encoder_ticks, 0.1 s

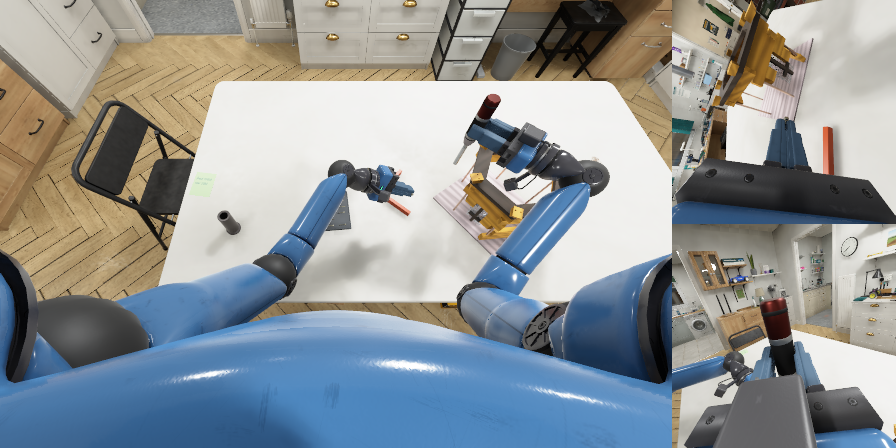R joints 40 16 105 90 -91 -59, 549 -318 379, 63 77 -1, 77 -63 0, 30. L joints -28 23 68 59 -63 38, 535 -215 141, 6 -89 -44, -38 39 -84, 2. Torso joints 681. Base. Head 0 64. Camera 92 0 826, 44 0 -90, 0 -100 0
2502,2233,3243,3074,1016,1380,30,1734,2315,2827,2719,1333,2475,2,681,0,0,2048,2049,2777

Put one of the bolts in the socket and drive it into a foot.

2502,2233,3243,3075,1017,1380,0,1720,2327,2790,2800,1385,2599,0,681,0,0,2048,2050,2777
